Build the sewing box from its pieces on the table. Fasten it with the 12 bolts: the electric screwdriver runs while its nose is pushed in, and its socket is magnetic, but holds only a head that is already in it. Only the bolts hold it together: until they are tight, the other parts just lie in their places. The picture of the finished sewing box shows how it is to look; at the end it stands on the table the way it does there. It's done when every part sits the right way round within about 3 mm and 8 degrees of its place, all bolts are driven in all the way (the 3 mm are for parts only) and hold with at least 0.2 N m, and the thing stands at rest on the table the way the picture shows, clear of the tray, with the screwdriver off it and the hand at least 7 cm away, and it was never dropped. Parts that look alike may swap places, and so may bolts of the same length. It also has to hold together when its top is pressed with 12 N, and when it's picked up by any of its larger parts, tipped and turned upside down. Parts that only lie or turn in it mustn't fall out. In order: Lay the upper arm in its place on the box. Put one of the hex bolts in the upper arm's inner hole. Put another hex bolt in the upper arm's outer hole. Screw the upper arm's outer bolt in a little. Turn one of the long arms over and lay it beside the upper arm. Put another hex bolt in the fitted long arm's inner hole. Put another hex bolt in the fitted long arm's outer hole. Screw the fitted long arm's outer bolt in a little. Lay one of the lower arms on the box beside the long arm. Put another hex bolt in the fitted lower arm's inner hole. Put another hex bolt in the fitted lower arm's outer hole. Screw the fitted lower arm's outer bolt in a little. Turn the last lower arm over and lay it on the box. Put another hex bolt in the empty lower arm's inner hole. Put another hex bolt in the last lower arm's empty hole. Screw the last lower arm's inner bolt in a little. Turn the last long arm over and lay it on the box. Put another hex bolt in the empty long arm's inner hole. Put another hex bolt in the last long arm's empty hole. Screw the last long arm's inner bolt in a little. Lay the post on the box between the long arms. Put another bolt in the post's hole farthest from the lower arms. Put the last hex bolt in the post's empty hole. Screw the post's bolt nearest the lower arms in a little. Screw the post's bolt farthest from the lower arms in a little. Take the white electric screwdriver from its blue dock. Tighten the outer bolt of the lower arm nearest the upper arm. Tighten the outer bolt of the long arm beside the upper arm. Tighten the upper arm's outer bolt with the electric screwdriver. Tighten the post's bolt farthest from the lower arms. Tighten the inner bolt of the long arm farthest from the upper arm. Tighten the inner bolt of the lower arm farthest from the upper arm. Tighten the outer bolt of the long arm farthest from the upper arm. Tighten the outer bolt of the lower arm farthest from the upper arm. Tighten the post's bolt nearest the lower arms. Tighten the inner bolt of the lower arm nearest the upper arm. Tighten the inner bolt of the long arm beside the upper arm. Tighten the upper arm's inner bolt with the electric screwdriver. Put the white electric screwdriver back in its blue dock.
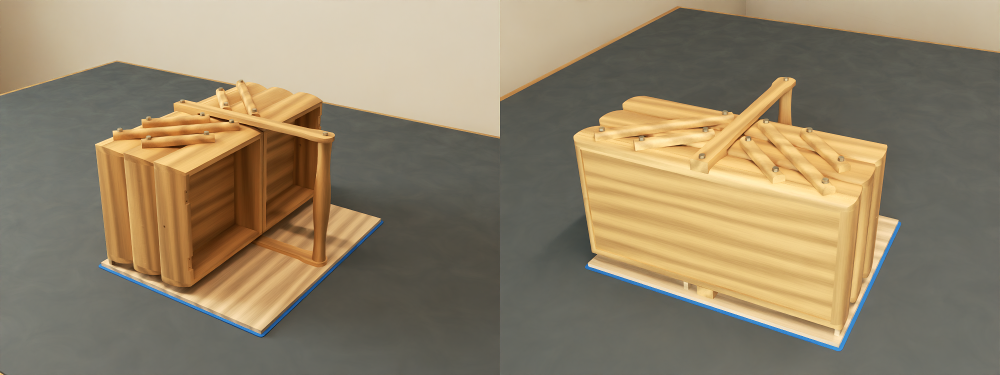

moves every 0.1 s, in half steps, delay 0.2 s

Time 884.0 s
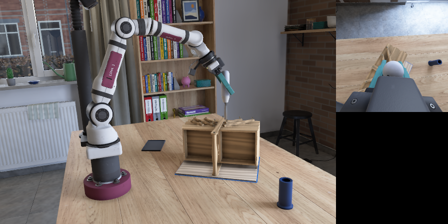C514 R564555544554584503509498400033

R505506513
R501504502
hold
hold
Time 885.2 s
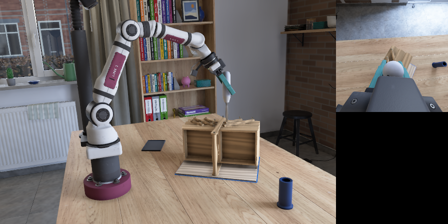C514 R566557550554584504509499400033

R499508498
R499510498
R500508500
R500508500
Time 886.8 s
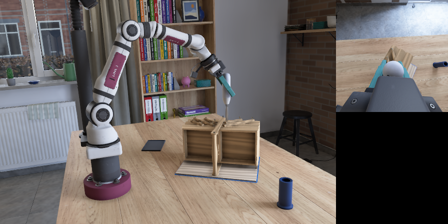C514 R566558550555584504509499400033

hold
R500506500
R500508500
hold
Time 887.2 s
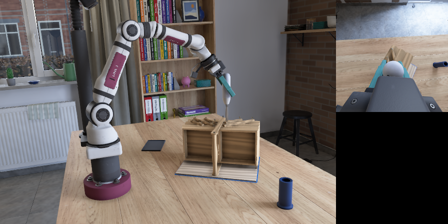C514 R566558550554584504509499400033

hold
hold
hold
R499508498
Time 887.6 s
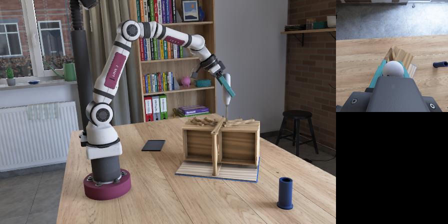C514 R566559550555584504509499400033

hold
R500508500
R500508500
R500510500
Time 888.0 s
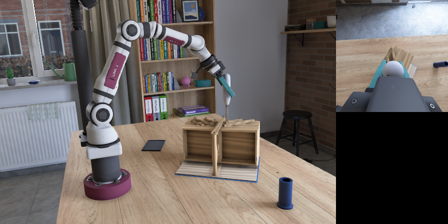C514 R566559550555584504509499400033

hold
hold
hold
R502508499
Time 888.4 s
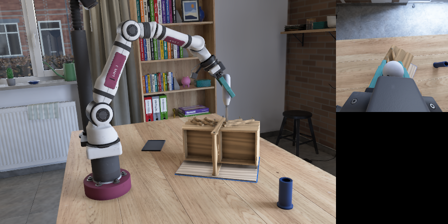C514 R566559550555584504509499400033

hold
R500508500
hold
hold
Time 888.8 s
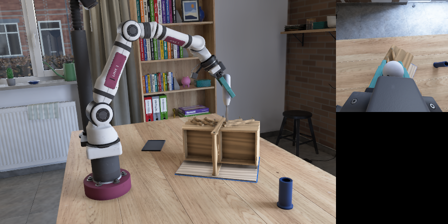C514 R566559550554584504509499400033

hold
hold
R500508500
hold
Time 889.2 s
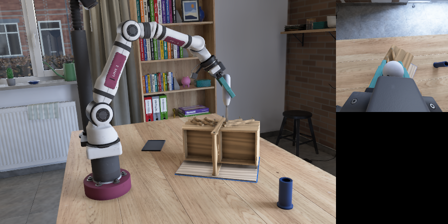C514 R566560550555584504509499400033

hold
hold
hold
hold
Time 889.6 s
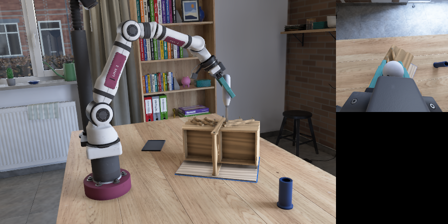C514 R566560550555584504509499400033

hold
hold
hold
R500508500
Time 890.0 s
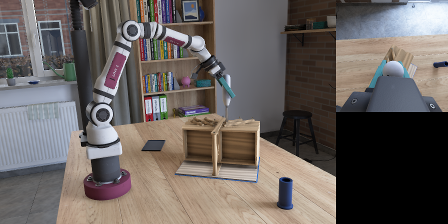C514 R566560550555584504509499400033

hold
hold
R500508500
hold
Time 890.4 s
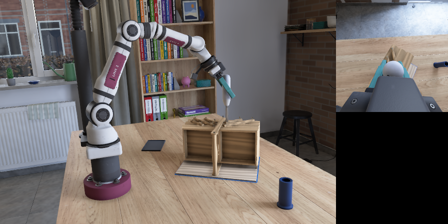C514 R566560550555584504509499400033

hold
R502508499
hold
R501508502
hold
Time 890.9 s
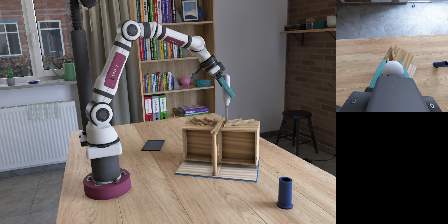C514 R566560550554584504509499400033

hold
hold
hold
hold
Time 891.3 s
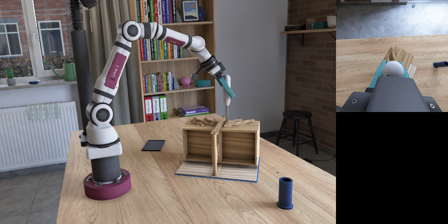C514 R566560550554584503509498400033

hold
hold
hold
hold
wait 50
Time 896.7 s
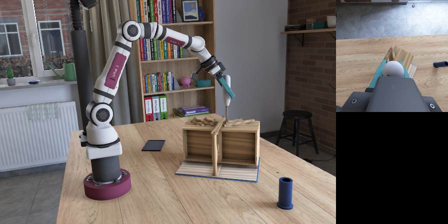C514 R566560550554584503509498400033

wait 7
R500502500
R500492500
R500484500
R498480501
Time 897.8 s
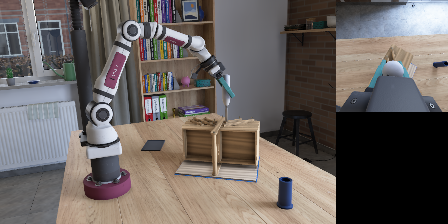C514 R566560550554584503509498400033

R509474501
R534470504
R558474505
R578484506
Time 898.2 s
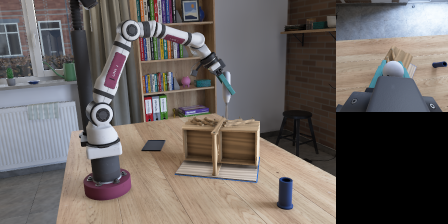C514 R567556550554584504509499400033

R590494506
R592496505
R581496505
R562496504
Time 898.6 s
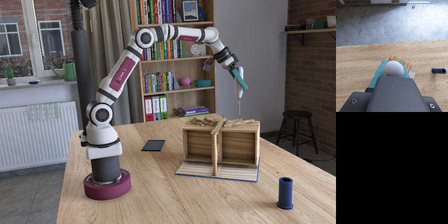C514 R579553551553585503509499400033

R539496502
hold
R504496500
hold
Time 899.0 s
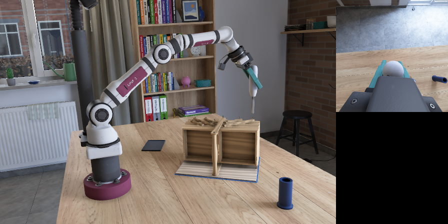C514 R595552552554584504509499400033

hold
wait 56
R500500500
R494510500
R487522501
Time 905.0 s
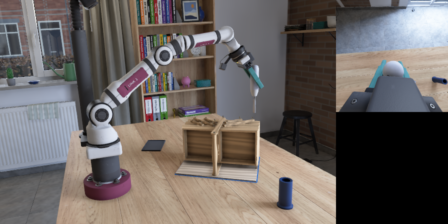C514 R595552552554584504509499400033

R489520500
R494512500
hold
hold
